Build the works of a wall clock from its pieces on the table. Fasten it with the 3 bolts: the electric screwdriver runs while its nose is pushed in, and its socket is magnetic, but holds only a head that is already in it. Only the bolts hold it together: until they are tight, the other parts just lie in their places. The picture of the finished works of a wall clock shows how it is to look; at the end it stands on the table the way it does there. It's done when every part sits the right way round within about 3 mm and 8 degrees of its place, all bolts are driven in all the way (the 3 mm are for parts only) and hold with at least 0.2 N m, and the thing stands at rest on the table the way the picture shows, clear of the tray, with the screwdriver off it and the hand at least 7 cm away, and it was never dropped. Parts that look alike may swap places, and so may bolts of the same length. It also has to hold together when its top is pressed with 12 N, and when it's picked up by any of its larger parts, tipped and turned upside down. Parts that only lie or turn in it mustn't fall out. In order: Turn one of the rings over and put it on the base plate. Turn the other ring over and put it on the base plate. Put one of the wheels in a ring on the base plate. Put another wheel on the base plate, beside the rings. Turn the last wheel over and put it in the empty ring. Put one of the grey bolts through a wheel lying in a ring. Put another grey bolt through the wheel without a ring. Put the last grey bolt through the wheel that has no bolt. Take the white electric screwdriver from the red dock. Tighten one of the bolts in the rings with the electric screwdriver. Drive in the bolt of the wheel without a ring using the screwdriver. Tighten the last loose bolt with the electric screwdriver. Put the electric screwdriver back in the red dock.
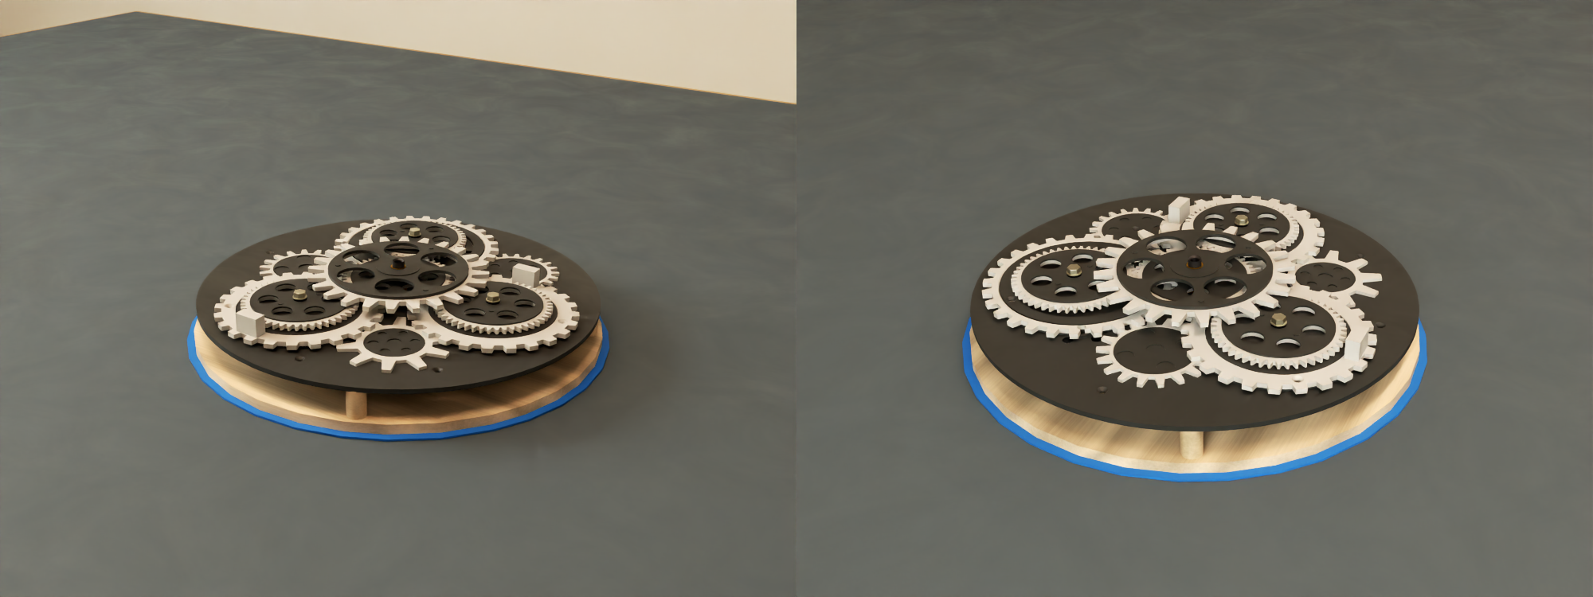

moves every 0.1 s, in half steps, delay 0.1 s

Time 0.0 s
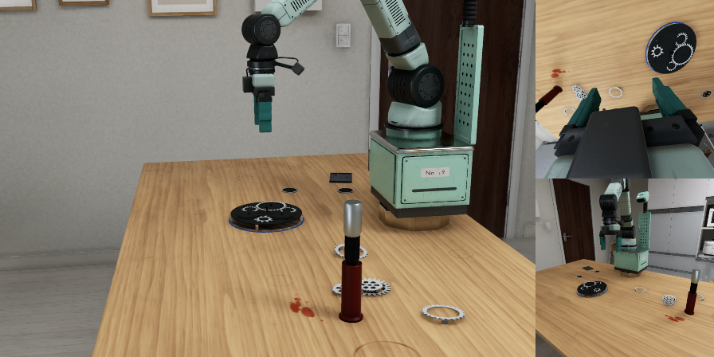C515 R496573632500600500488500599094e560475665

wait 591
R502498499500496500500
R507496496500490500500
R519500494500480500500
R528506492500468500500
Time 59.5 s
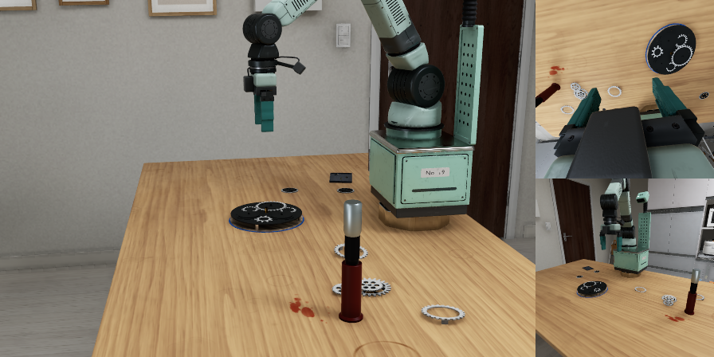C515 R498572632500600500483500598094e560474665

R535512488500458500500
R539520487500452500500
R542526487500448500500
R544528486500446500500
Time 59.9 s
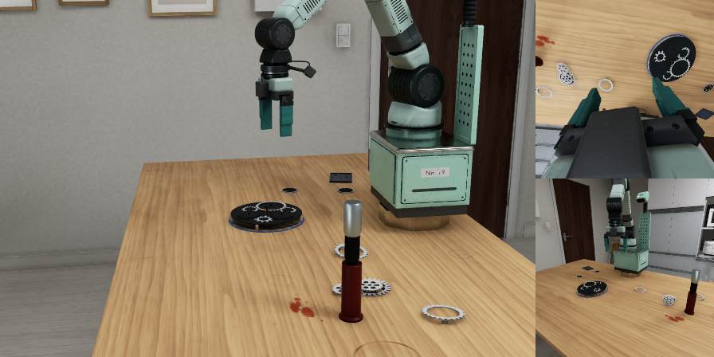C515 R506576629500600500451500587094e563473666

R544528486500446500500
R544530486500446500500
R542534485500448500500
R541536486500450500500
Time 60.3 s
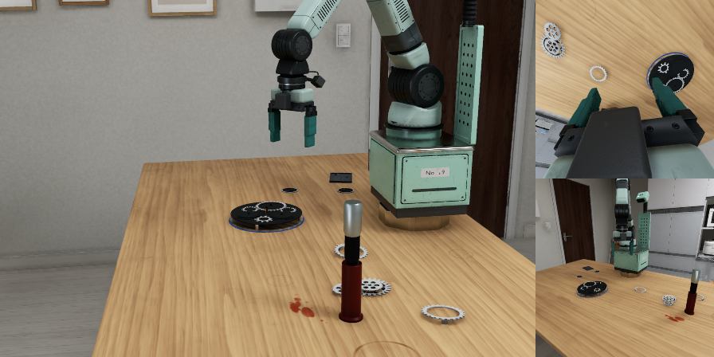C515 R515582626499600500420500560094e564472667

R544538486500448500500
R542538487500448500500
R542542487500450500500
R542544487500450500500
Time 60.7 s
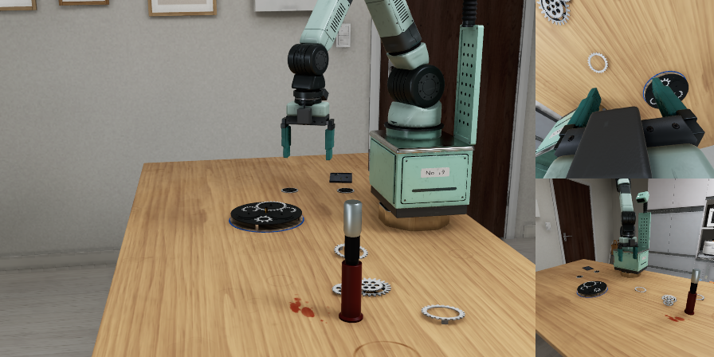C515 R524591623499600500403499524094e563473665

R543546489502450499500
R545546488500450500500
R542548487499452498500
R539552487499452498500
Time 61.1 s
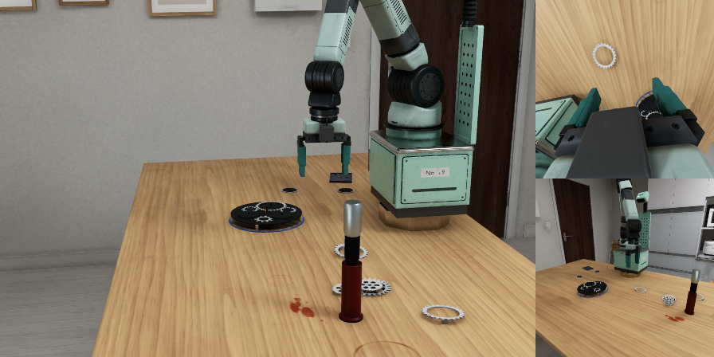C515 R534601621500600500401500486094e560476661

R538556489500454500500
R536560490500456500500
R536566490500458500500
R533570490500460500500
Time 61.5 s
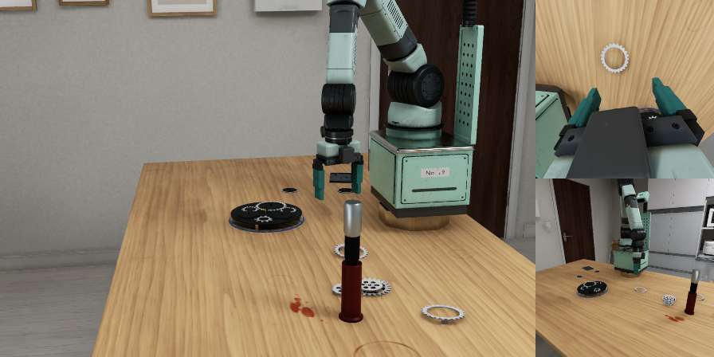C515 R542614618500600500412500453094e555481654

R531576489500464500500
R528580492500470500500
R519578494500478500500
R512570495498486501500
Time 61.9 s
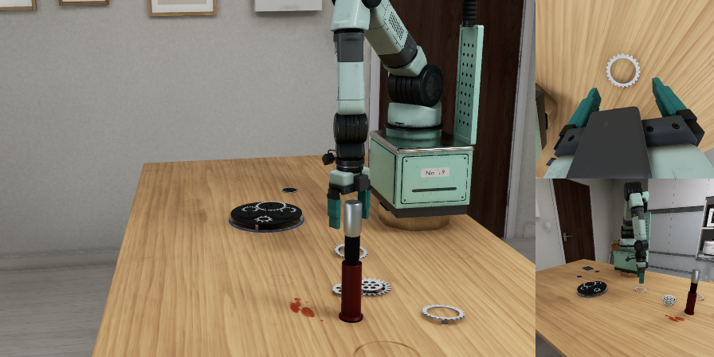C515 R549631616500600500426501432094e553492638

R506558498498492501500
R503542500500496500500
R500528500
R498516501
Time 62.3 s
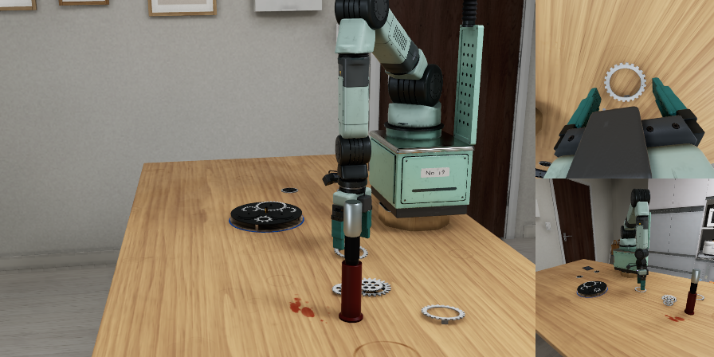C515 R550643616501600500430500428094e555502625

hold
hold
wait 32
R500502500
R500504500
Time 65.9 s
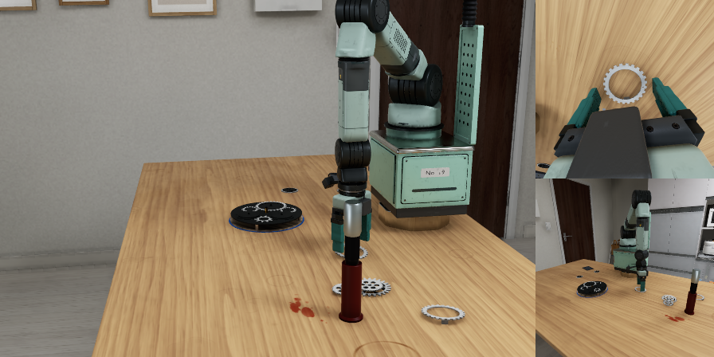C515 R550644616500600500430500428094e555504624

R500508500
R500512500
R498514501
R498512501
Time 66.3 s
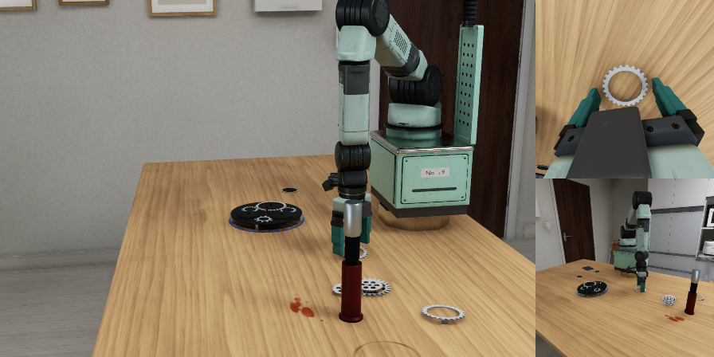C515 R550646616500600500430500428094e555506622

R500510500
R500508500
R500506500
hold
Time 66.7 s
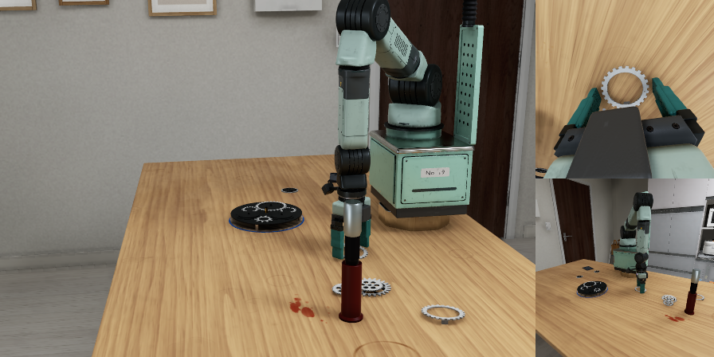C515 R550648616500600500430500428094e555508621

R500502500
R500502500501500502497
hold
R500500500500500500497
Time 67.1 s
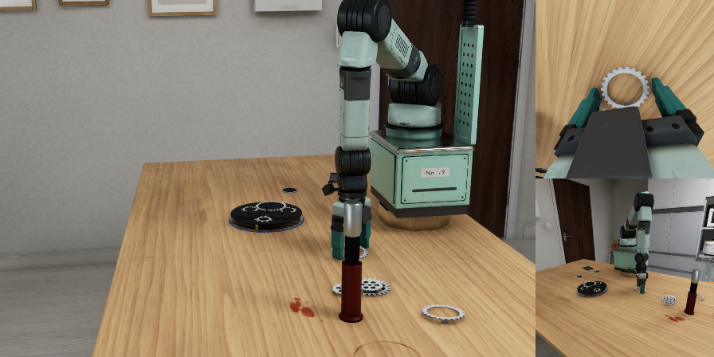C515 R550649616500600501430500428091e555509620

R500500500500500500497
hold
R500500500500500500497
hold
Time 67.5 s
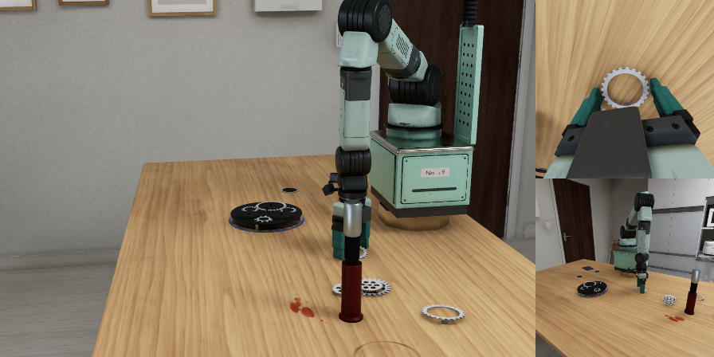C515 R550649616500600501430500428085e556509619

R500498500500500500497
hold
R500500500500500500497
hold
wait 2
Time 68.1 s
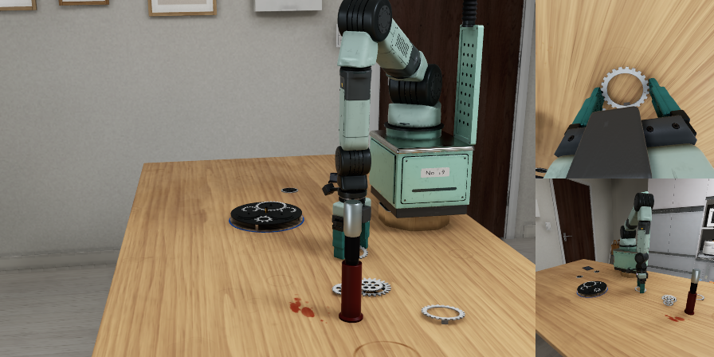C515 R550649616500600500430500428083e556509620

hold
hold
R500500500500500500497
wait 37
R500498500
R500490500
R500482500500504500500
R497476503500516500500
R493476504500528500500
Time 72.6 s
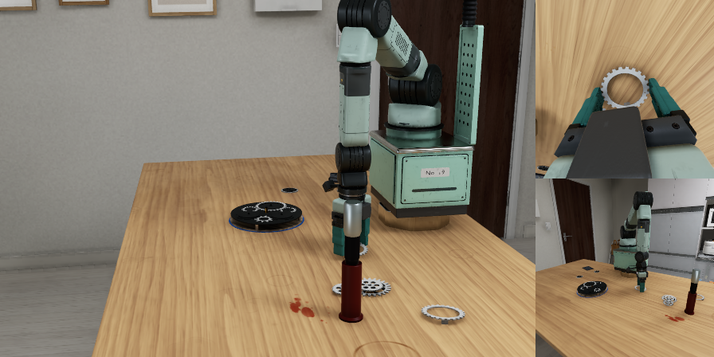C515 R550646616500600500428500430083e556507621

R490476504500542500500
R488482505500554500500
R487486506504558502500
R488490508510558502500
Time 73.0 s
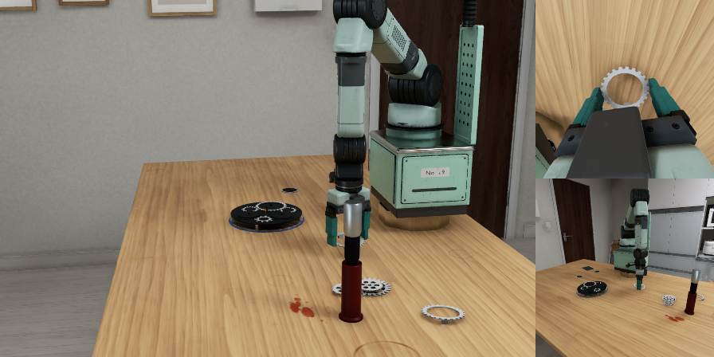C515 R547641617500600501409500458083e554502626

R487490506515558503500
R487492503521558503500
R487494503523556502500
R488496505523554499500
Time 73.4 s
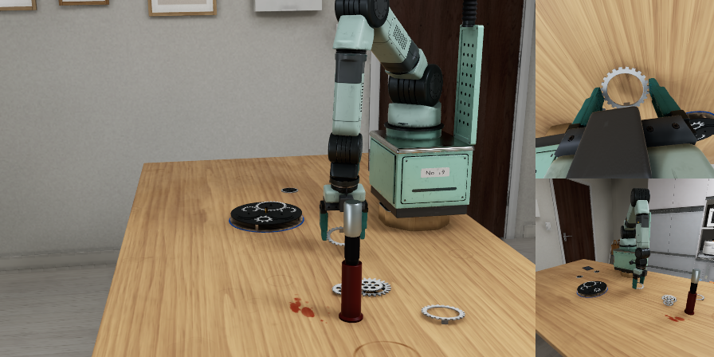C515 R544639618500599514400500502083e555502626

R488496508524554495500
R488494508523556493500
R490494506521556490500
R490496506521554487500
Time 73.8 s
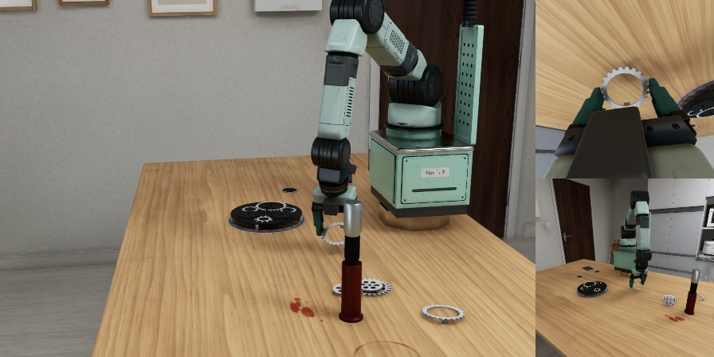C515 R542638620513595528410500543083e552505625

R488498505519556486500
R488498505518556484500
R487496506516556481500
R487496506513554481500
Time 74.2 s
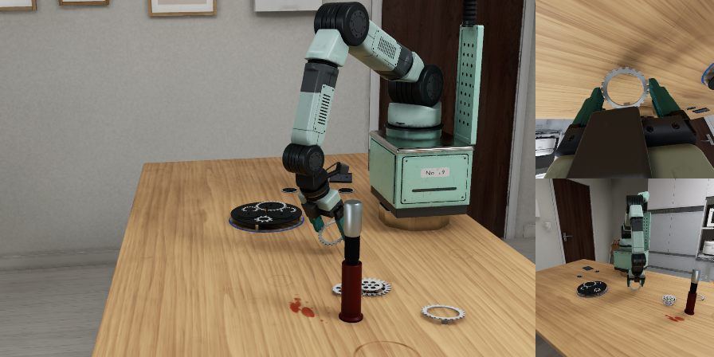C515 R539637621537587531436500577083e543512628

R488498505511554480500
R490498506509554477500
R488496508506556476500
R487498506504556478500
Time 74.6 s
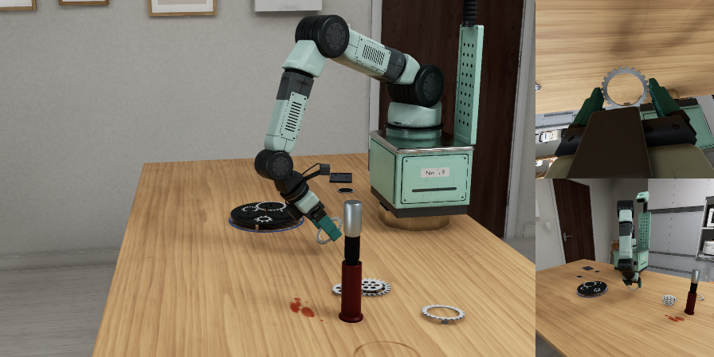C515 R537637622561577517473500596083e533519635

R487498506503556476500
R488498508499556474500
R490498506495558476500
R488500505493556477500
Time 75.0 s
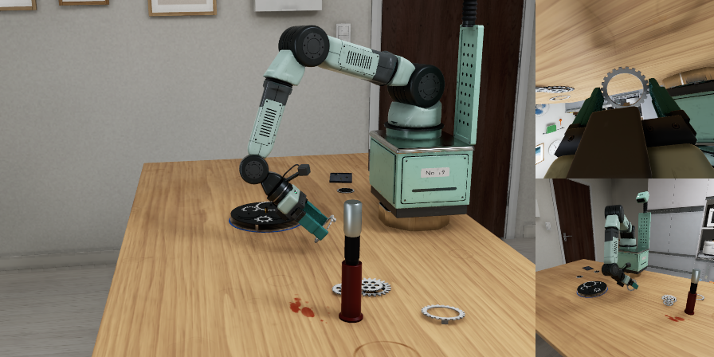C515 R534636623576564488516500599083e522525648

R488500505492556478500
R488500505490554479500e473522573
R490500506489552481500
R490502506488548484500
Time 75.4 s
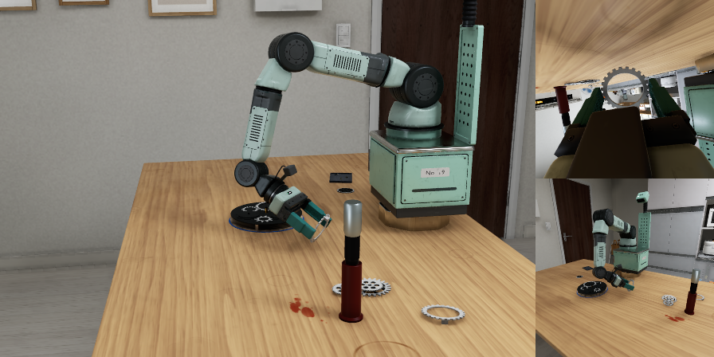C515 R531636624572550452555500583083e515530664

R491502505488540486500
R493502504489532491500
R495506504492524494500
R497510503495514497500
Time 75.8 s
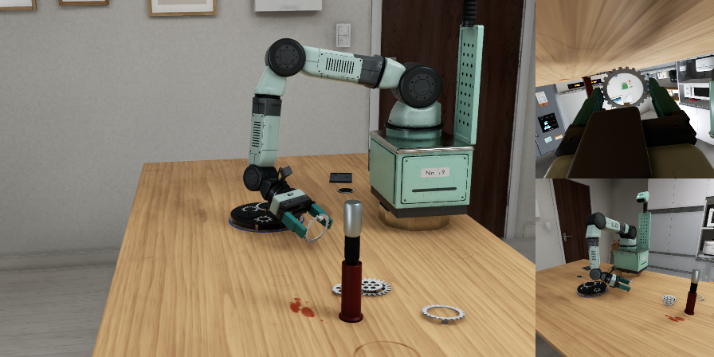C515 R530637625559539430577500564083e512534679

R497510503497508500500
R500508500
hold
R500502500
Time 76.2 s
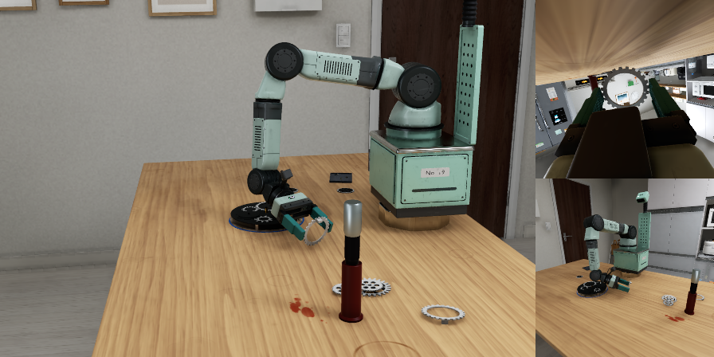C515 R529639626556537426580500560083e511537683

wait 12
R500502500
R500504500
R500504500
R500504500
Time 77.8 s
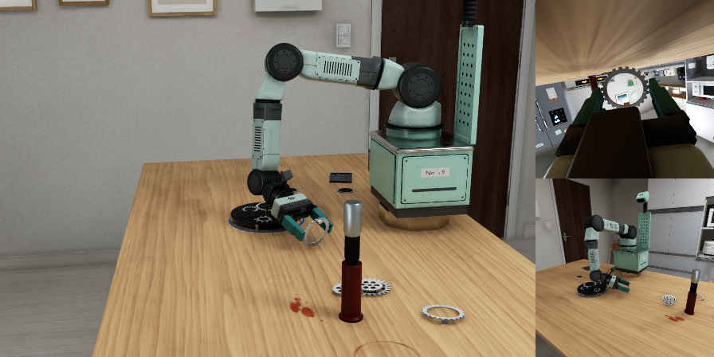C515 R529639626556537426580500560083e511538683

R498502501
R494500505
R494500508
R494502508
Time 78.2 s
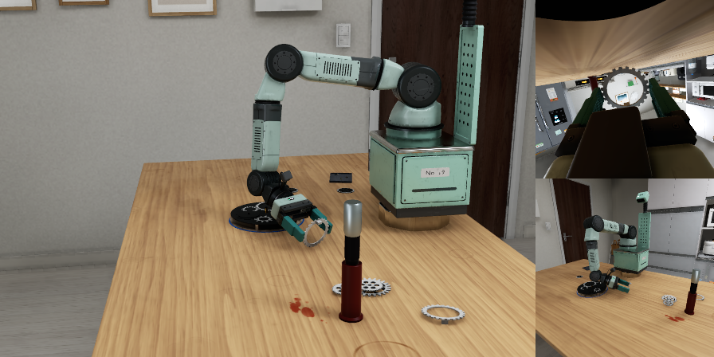C515 R529640626556537426580500560083e511538683

R494502508
R494500511
R494502511
R495504510
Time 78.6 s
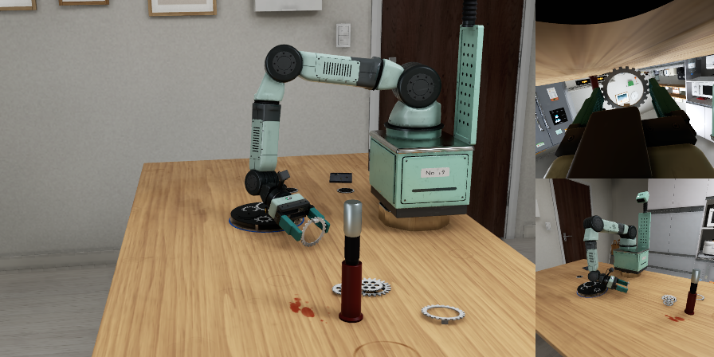C515 R527640628556537426580500560083e510539684

R494504508502500499500
R494504508
R494504508
R495504510
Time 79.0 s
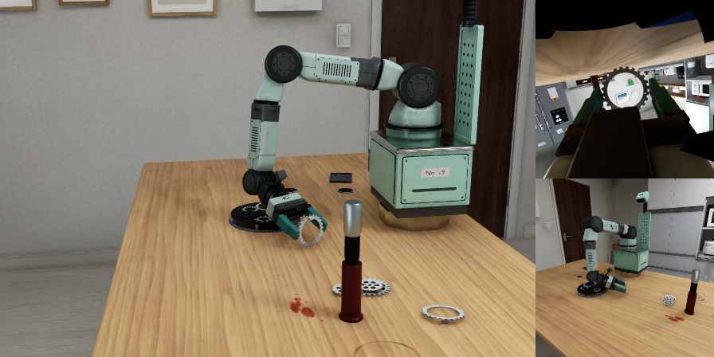C515 R526640630556536426580500560083e510539685

R497504505
R500504503
hold
hold
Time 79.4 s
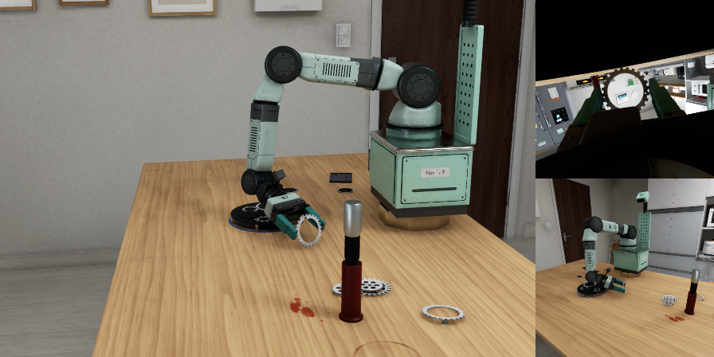C515 R525640631556536426580500560083e510540685

hold
Re501506526
R500502500504500502500
R497504505509500508500
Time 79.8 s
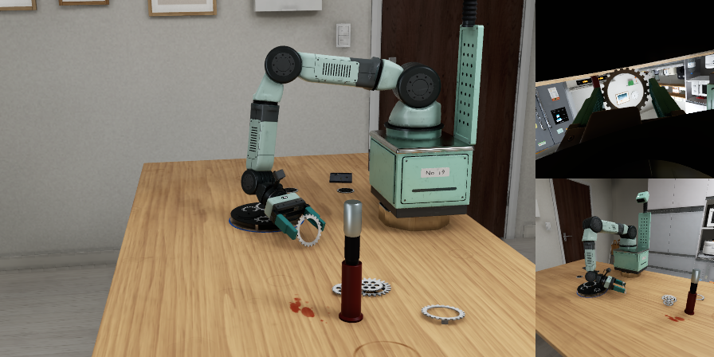C515 R525640631556536426580500560083e510540688

R495504510516500513500
R494506511523500517500
R491506511527498519500
R489508512528498520500
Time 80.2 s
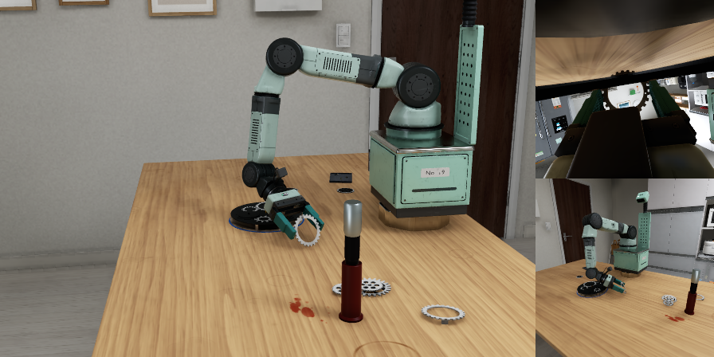C515 R524641633552549430580500560083e512533686

R489508512528500520500
R492508512528500520500
R492508512528500520500
R491510511528500520500
